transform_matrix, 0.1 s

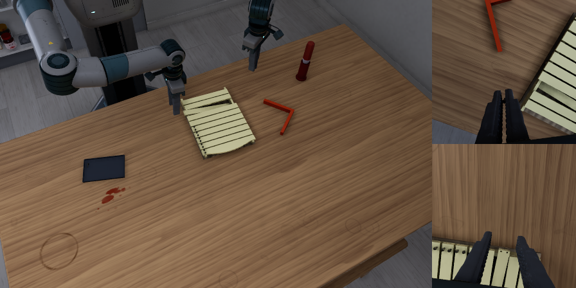R 510 82 93, 0 -5 -100, -99 10 0, 42. L 516 416 167, 0 0 -100, 51 -86 0, 6. Base. Camera 1363 -197 1133, -50 27 -82, 46 89 2
right matrix: -0.100 -0.995 -0.001 0.510 -0.994 0.100 -0.048 0.082 0.048 -0.004 -0.999 0.093; gripper: 0.042
left matrix: 0.859 0.512 -0.001 0.516 0.512 -0.859 0.002 0.416 0.000 -0.002 -1.000 0.167; gripper: 0.006
base: 0.000 0.000 0.000

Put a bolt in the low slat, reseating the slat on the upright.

right matrix: -0.109 -0.994 0.000 0.507 -0.994 0.109 -0.007 0.110 0.007 -0.001 -1.000 0.078
left matrix: 0.859 0.512 0.000 0.516 0.512 -0.859 0.003 0.416 0.002 -0.003 -1.000 0.167; gripper: 0.003
